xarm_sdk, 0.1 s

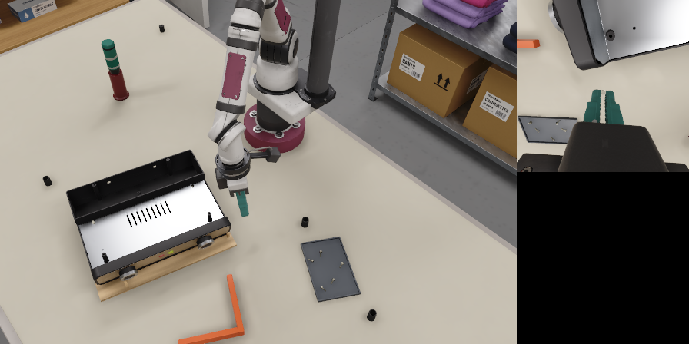R 280 198 90, -9 8 -99, -55 -83 -1, 6. Camera 692 695 970, -44 -48 -76, -75 66 1
arm.set_servo_cartesian([279.7, 198.4, 90.0, -179.2, 6.9, -33.6])
arm.set_gripper_position(63)

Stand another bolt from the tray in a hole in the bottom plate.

arm.set_servo_cartesian([310.6, 154.5, 101.8, -180.0, -3.3, -30.9])
arm.set_gripper_position(0)
